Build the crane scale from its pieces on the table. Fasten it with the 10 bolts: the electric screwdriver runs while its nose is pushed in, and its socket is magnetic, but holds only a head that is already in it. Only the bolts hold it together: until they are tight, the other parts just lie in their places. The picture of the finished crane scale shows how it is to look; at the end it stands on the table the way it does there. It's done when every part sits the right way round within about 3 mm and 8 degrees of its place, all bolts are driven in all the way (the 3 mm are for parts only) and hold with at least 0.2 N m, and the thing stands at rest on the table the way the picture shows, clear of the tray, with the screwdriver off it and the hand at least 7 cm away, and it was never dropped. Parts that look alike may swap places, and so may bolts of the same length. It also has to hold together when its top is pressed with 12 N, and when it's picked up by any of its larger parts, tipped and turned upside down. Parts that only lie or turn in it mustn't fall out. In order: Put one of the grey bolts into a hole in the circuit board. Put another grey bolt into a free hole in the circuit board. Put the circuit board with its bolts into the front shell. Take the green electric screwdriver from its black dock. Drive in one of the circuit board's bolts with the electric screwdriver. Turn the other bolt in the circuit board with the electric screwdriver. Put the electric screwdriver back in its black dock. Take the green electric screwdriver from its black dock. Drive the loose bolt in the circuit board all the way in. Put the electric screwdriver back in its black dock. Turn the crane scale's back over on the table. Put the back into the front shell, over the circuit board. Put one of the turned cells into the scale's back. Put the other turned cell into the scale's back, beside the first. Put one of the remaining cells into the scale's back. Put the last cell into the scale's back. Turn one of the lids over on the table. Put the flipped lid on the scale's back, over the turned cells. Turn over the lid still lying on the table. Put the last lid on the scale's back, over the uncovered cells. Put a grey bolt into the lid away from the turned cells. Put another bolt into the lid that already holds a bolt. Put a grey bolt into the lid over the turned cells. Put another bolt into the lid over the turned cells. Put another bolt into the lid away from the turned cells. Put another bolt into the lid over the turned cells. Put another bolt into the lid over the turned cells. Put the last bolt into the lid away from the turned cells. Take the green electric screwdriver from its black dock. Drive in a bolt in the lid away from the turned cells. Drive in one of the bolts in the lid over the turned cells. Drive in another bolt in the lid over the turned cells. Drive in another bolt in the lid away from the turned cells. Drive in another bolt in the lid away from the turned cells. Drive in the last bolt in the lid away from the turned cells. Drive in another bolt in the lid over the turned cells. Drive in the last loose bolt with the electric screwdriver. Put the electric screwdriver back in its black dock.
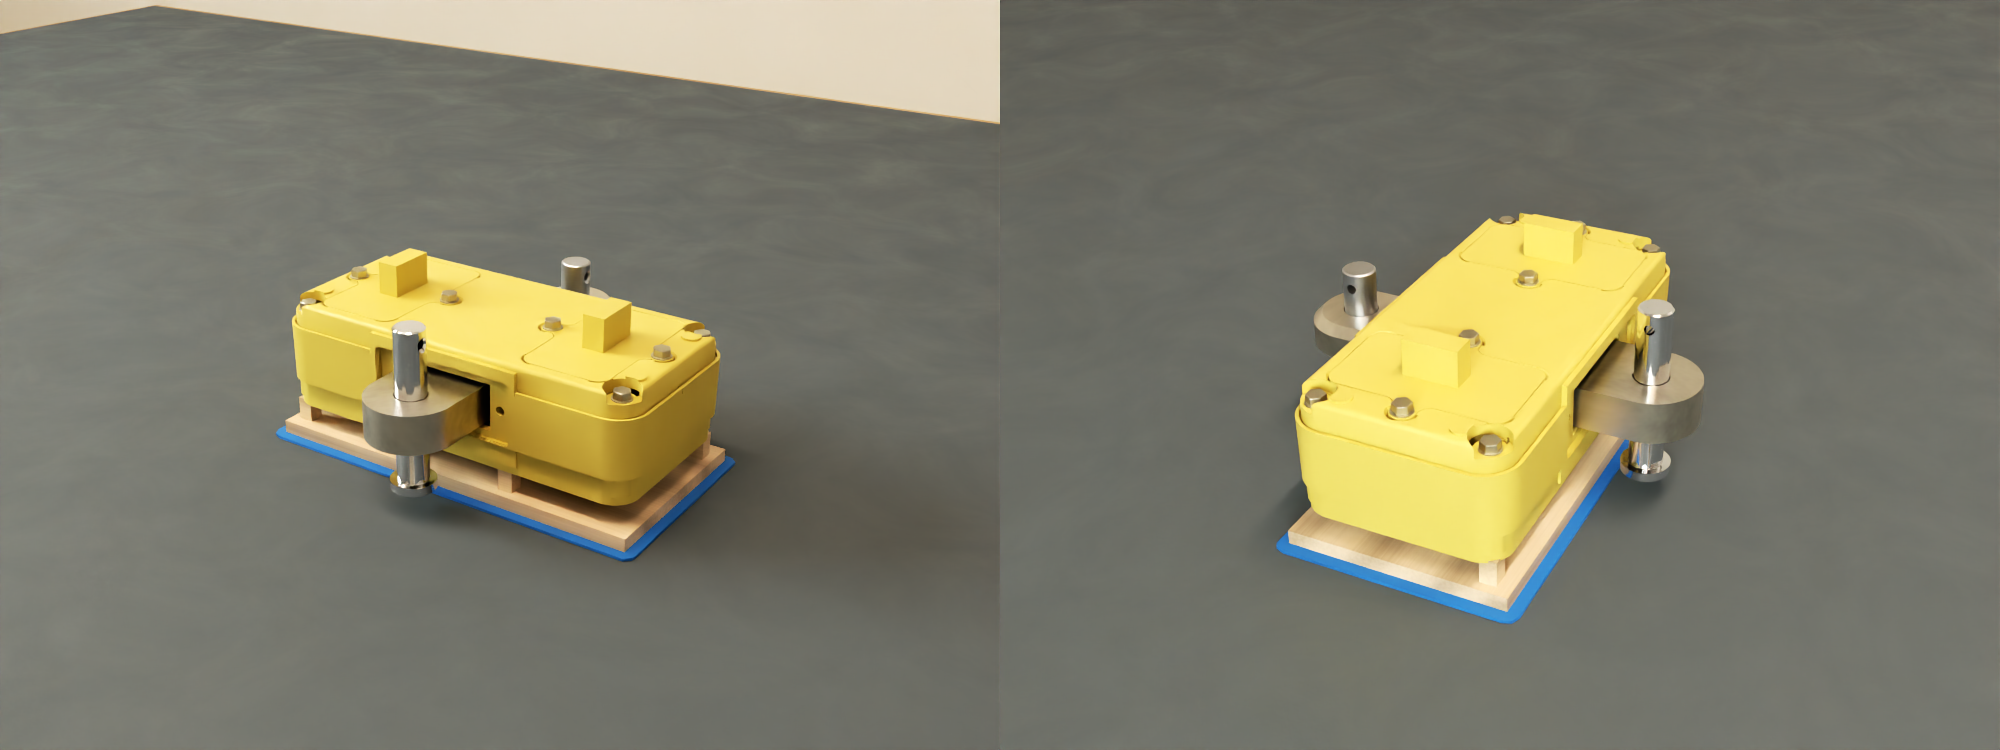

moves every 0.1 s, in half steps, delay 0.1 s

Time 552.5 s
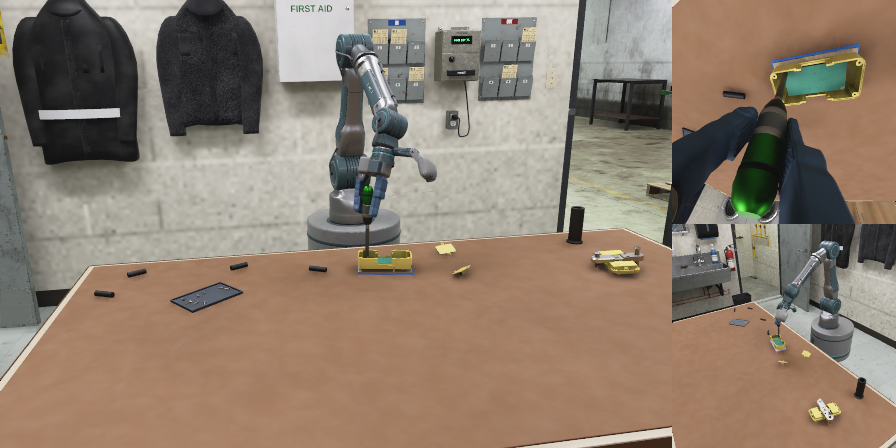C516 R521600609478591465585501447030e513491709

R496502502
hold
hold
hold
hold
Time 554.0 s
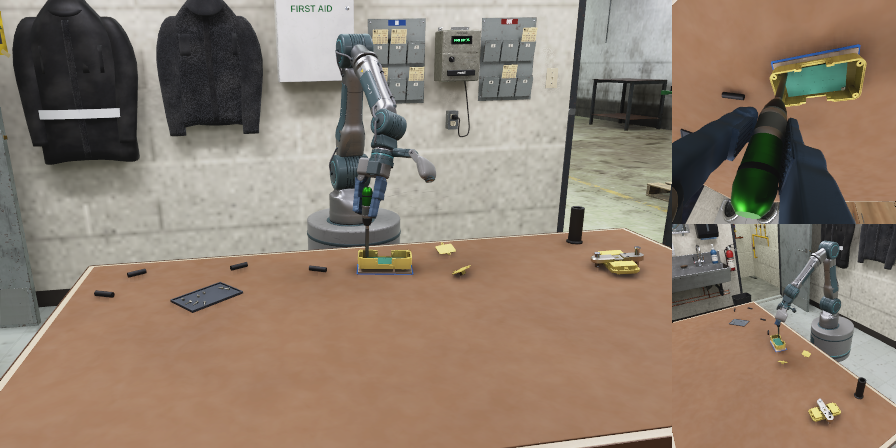C516 R520601608479591465585500448030e513491709

R498508502
hold
hold
hold
R498508502
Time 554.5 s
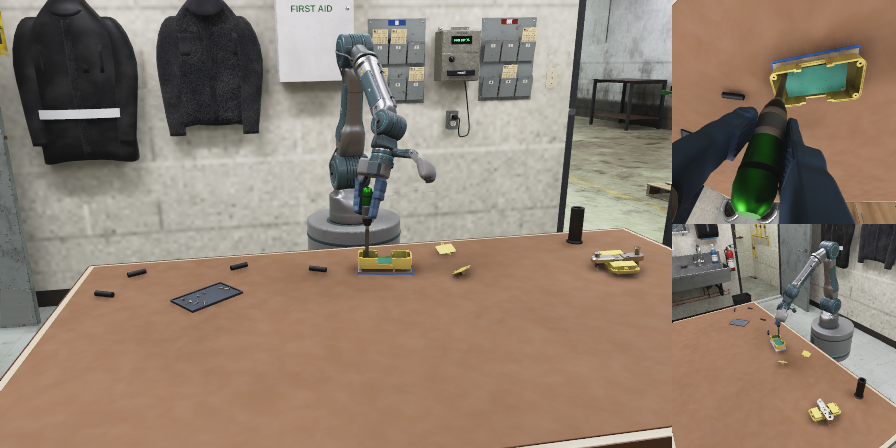C516 R520601608479591465585500448030e513491708

hold
hold
R498508502
hold
hold
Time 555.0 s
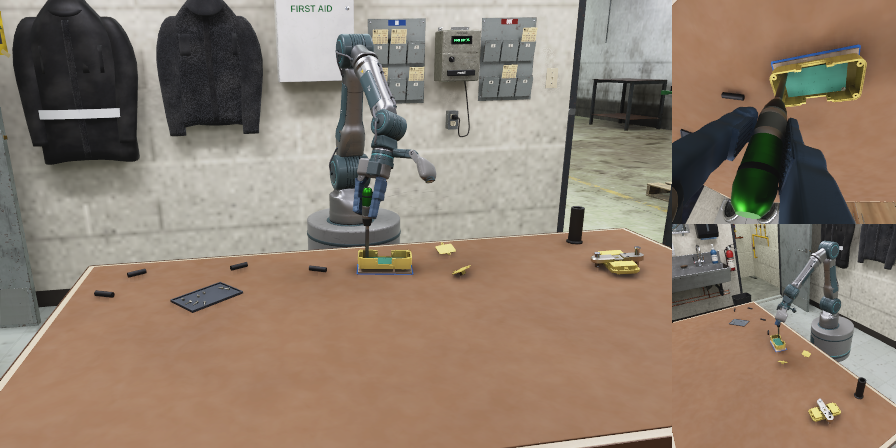C516 R520601608479591465585500448030e513491708

R498508502
hold
hold
R498508502
hold
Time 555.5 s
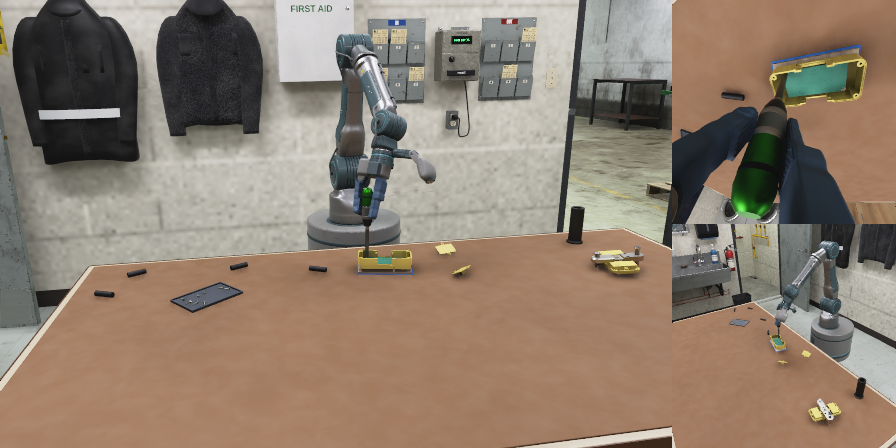C516 R520601608478591465585500448030e513491708

R498508504
hold
R498508502
hold
R498508502
